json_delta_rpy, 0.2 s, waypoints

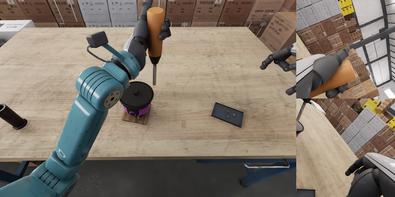R 484 -350 237, 17 8 -98, 89 42 19, 52, tips 15 1 125, 15 91 125, 6 43 75. L 520 -66 368, 17 -92 34, -99 -14 9, 0, tips 65 -96 78, 21 -33 84, 5 -31 73. Base. Head 0 50. Camera 186 0 501, 64 0 -77, 0 -100 0

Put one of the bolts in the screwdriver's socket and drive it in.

{"right": {"position": {"x": 14.4, "y": -8.2, "z": -34.1}, "rotation": {"roll": -1.0, "pitch": 2.0, "yaw": 2.0}, "grip": 0.41, "thumb": {"thumb_x": 0.0, "thumb_y": 9.0, "thumb_z": -9.0}, "index": {"index_x": 0.0, "index_y": -10.0, "index_z": -14.0}, "middle": {"middle_x": 0.0, "middle_y": 0.0, "middle_z": -0.1}}, "left": {"position": {"x": 11.1, "y": 43.0, "z": 4.8}, "rotation": {"roll": 0.5, "pitch": 1.0, "yaw": 0.0}, "thumb": {"thumb_x": -0.1, "thumb_y": 0.5, "thumb_z": 1.3}, "index": {"index_x": 0.3, "index_y": 0.3, "index_z": -9.8}, "middle": {"middle_x": 0.9, "middle_y": -2.4, "middle_z": -9.4}}}
